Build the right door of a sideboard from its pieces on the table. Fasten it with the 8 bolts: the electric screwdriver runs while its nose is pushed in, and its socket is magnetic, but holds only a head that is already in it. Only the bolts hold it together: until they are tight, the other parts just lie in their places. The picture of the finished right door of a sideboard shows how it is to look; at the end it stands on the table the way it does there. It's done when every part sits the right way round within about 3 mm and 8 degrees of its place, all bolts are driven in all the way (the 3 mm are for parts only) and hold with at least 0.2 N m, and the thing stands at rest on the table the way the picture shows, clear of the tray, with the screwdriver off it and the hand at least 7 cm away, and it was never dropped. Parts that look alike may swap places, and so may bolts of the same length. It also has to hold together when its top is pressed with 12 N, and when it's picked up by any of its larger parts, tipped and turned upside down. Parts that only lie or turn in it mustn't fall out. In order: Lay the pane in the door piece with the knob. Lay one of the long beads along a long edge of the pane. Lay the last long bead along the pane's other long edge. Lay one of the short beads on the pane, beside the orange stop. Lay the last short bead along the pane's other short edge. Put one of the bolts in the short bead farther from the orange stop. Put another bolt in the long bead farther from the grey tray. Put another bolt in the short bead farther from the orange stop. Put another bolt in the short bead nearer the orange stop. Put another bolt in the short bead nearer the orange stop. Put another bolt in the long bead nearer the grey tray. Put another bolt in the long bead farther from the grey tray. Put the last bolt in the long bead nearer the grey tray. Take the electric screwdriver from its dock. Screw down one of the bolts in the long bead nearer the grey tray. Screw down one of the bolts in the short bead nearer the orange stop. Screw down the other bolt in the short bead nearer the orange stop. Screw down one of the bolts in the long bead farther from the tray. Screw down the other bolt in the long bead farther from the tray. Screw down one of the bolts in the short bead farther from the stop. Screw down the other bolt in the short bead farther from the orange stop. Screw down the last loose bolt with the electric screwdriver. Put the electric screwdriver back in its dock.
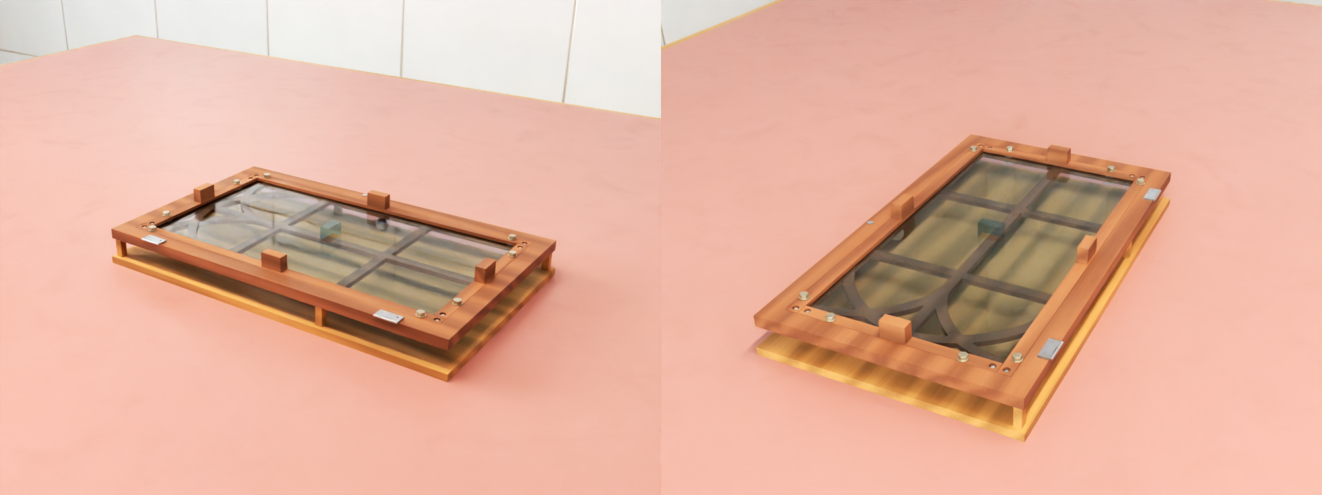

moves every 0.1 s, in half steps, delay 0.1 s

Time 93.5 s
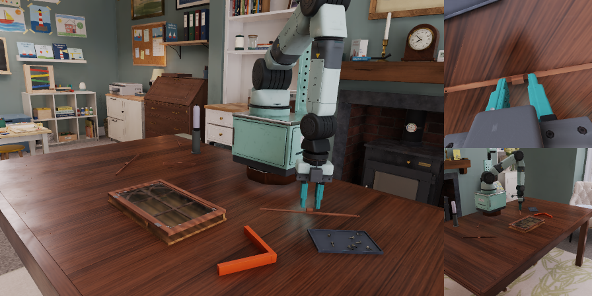C514 R567593455500600500401500511030e565453463

R500516500
R500514500
R500510500
hold
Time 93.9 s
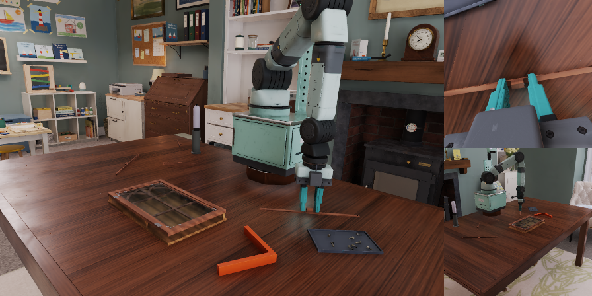C514 R567596455500600500401500511030e566456461

R500502500
R500500500500500500470
hold
hold
hold
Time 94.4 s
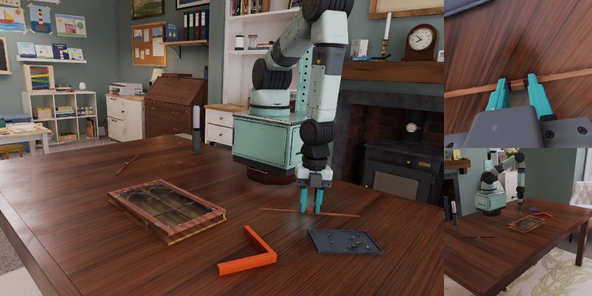C514 R567596455500600500401500511029e566456461

hold
hold
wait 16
R500496500
R500482500
